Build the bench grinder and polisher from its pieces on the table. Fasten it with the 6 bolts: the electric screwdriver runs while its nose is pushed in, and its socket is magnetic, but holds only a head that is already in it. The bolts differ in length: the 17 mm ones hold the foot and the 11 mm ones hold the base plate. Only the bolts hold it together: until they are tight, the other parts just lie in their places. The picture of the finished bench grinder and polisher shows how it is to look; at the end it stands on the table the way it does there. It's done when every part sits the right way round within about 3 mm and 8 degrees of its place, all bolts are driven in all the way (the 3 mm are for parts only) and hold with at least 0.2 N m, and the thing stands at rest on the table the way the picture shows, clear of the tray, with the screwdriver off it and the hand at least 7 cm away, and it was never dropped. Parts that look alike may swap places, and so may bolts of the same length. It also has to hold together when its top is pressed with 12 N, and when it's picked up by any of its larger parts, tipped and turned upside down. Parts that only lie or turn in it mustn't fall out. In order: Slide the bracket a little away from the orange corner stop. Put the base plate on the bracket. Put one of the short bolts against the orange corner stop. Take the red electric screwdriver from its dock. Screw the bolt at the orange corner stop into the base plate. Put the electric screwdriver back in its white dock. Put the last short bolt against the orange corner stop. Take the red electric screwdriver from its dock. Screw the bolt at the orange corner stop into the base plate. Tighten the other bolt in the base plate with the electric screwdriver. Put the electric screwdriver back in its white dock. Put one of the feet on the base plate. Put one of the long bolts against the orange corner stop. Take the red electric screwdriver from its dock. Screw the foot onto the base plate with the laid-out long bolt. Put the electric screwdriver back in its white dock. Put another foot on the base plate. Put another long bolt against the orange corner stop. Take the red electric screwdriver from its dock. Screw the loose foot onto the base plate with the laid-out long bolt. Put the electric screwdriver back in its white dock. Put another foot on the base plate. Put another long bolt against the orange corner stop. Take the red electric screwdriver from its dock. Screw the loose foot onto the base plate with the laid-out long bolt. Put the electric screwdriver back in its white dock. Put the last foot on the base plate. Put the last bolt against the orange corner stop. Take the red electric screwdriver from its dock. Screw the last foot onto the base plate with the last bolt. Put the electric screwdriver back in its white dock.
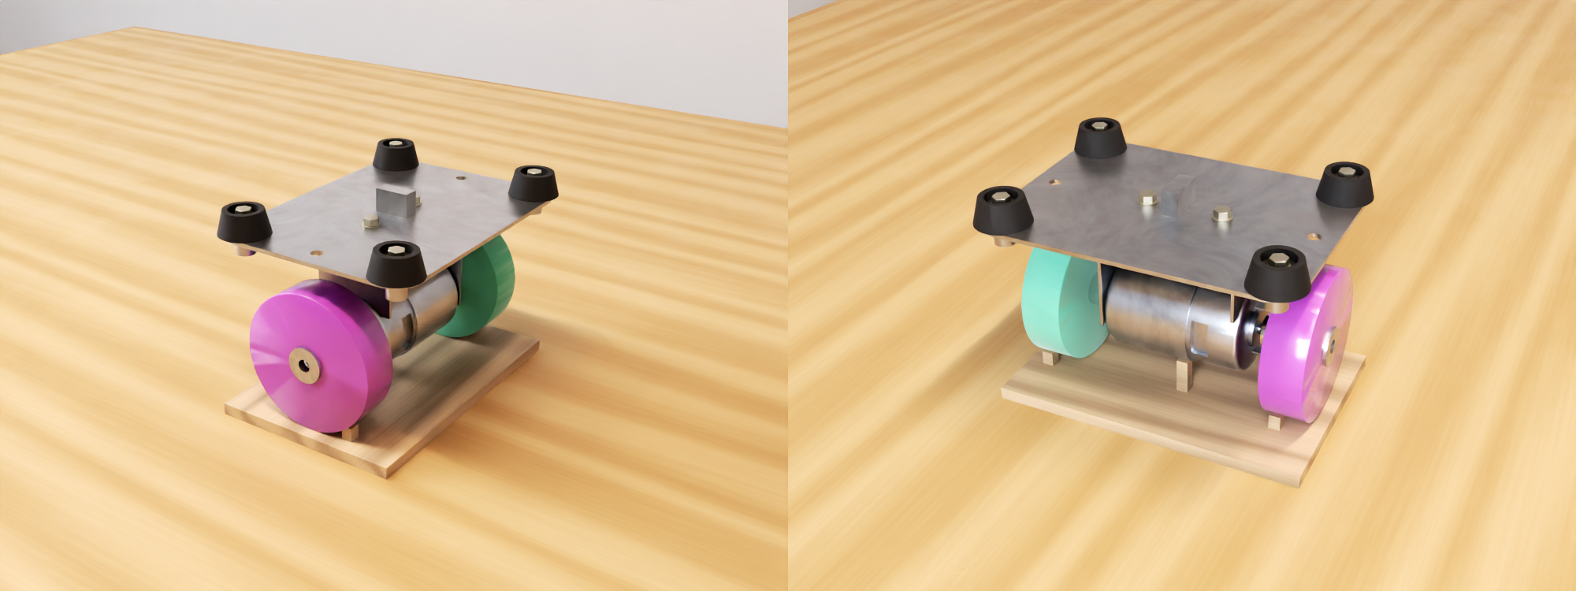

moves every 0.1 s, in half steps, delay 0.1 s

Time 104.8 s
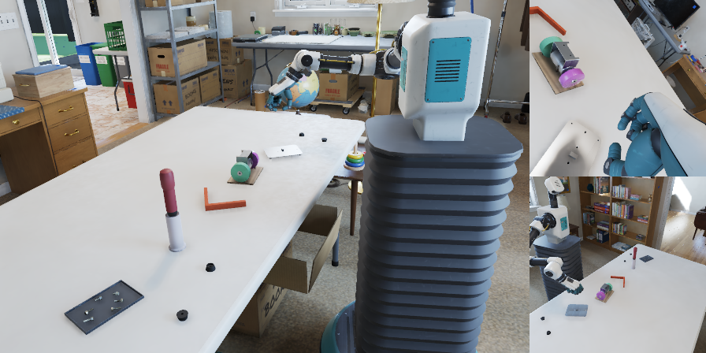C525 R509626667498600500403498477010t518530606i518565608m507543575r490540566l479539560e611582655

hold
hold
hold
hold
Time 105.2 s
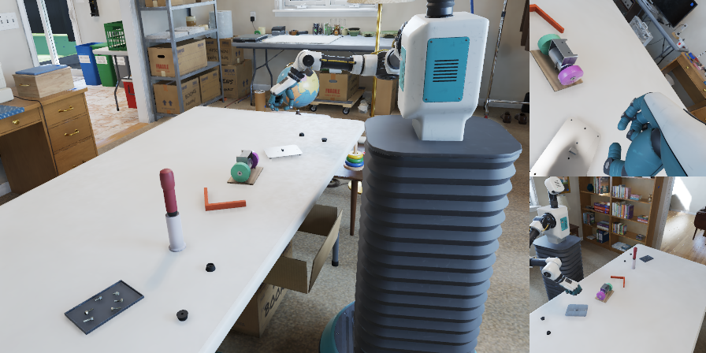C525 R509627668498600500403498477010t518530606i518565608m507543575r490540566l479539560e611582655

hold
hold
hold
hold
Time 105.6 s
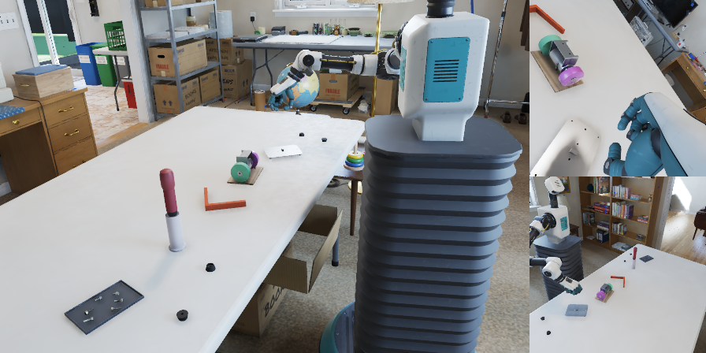C525 R509627668498600500403498477010t518530606i518565608m507543575r490540566l479539560e611582655

hold
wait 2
R500504500
R500514502
R499532504
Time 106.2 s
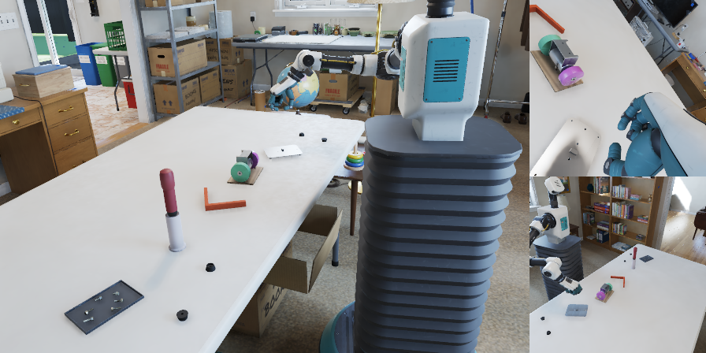C525 R509628668498600500403498477010t518530606i518565608m507543575r490540566l479539560e610583654

R499550506502502502500
R499570504
R502586500
R503586495500498500500
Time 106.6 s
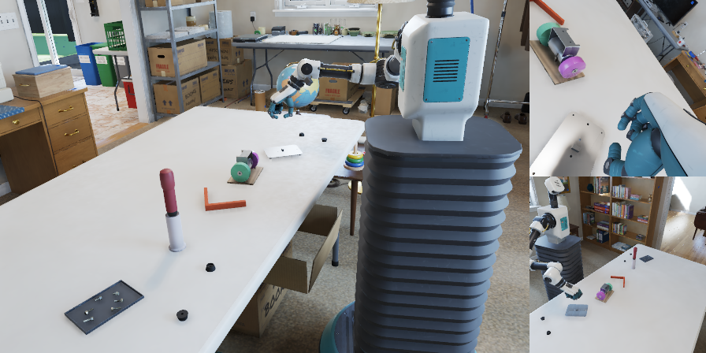C525 R509640669497600500402497478010t518530606i518565608m507543575r490540566l479539560e608594648

R504572491500498498500
R504552491
R502534490
R501518494
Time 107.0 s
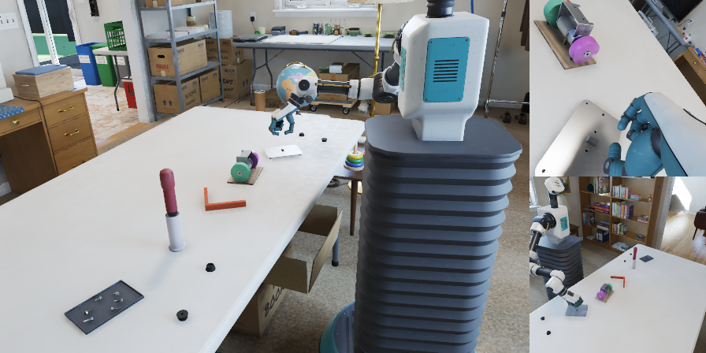C525 R509655668498600500403498477010t518530606i518565608m507543575r490540566l479539560e606601643

hold
hold
hold
hold
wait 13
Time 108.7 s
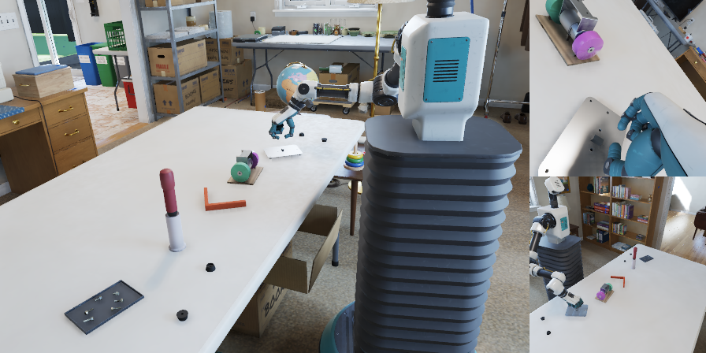C525 R509656668498600500403498477010t518530606i518565608m507543575r490540566l479539560e606602642

hold
R501502496
R502510492
R500524488
R499538485
R498538487500500498500
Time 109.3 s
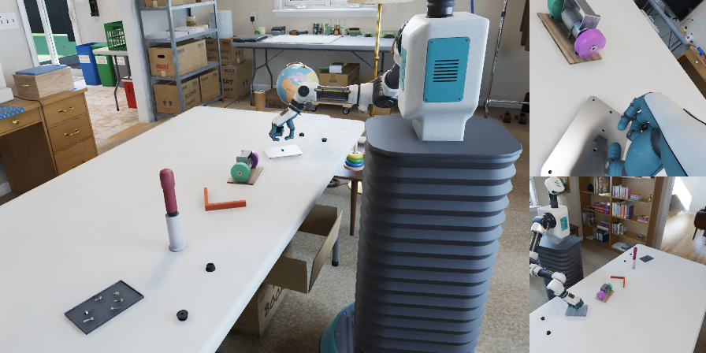C525 R509661666498600500403498477010t518530606i518565608m507543575r490540566l479539560e605605639

R500532492
R501522494
R503512496
R502504498
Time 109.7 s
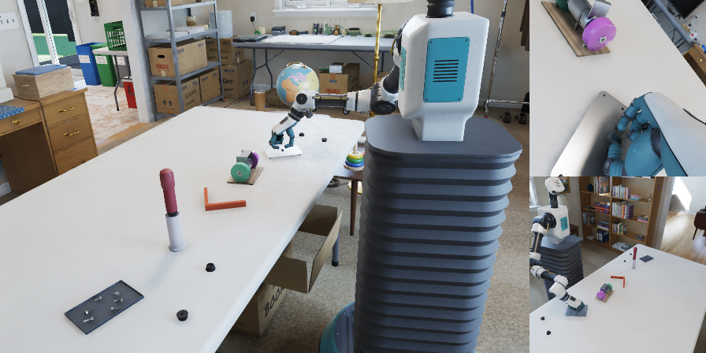C525 R509667665499600500403499477010t518530606i518565608m507543575r490540566l479539560e603608636

hold
hold
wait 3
R500498498
R500500498
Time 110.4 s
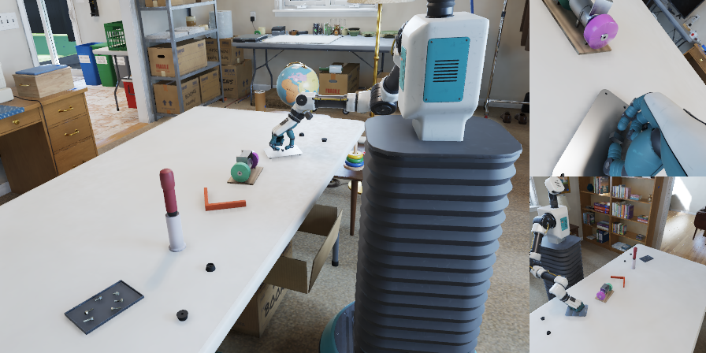C525 R509668665499600500403499477010t518530606i518565608m507543575r490540566l479539560e603608636

R500502498
R500502498
R500502498
R500502498
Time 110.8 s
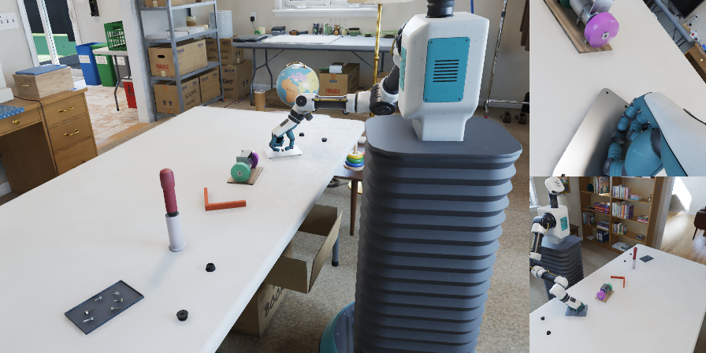C525 R509669665499600500403499477010t518530606i518565607m507543575r490540566l479539560e603609636

R500502498
R502496498
Ri499500501
hold
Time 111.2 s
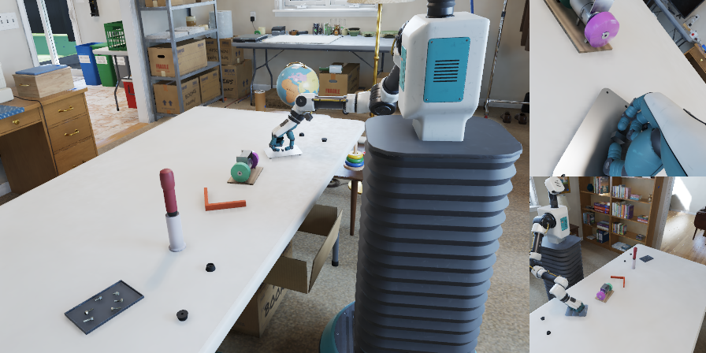C525 R509669665499600500403499477010t518529606i518565607m507543575r490540566l479539560e603609636

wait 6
Ri500501500
hold
hold
R500498498
Rt499505500i500496500
hold
Rt500504500i501496500
R500496498i500496500
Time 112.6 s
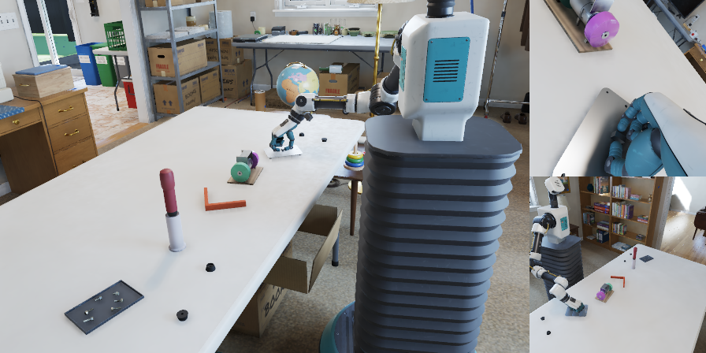C525 R509669665499600500403499477004t517533606i518562607m507543575r490540566l479539560e603609636

Ri500496500
Rt500497501i500496501
Rt500496500i501496500
Ri501495500
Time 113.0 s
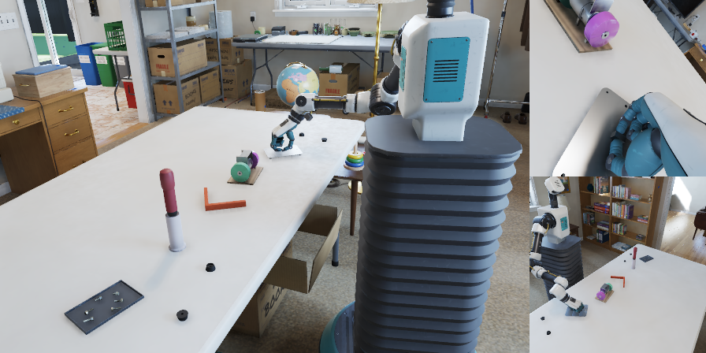C525 R509669665499600500403499477002t517533607i518557608m507543575r490540566l479539560e602608636

R502498498i500495500
Rt500503499i500498499m500500499
Rt501508497i501495496m500500497r500500498l500501498
Rt501512495i502491493m500500497r500500497l501500497
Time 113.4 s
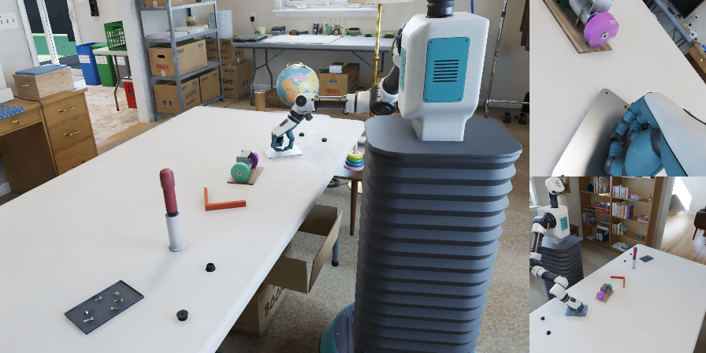C525 R509669665499600500403499477000t518534605i519554607m507544573r490540565l479539559e602609636

Rt501512495i502489493m500500497l501500497
Rm500500497r500500497l501500497
Ri502488493m500500497r500500497
R501498496m500500497l500500498
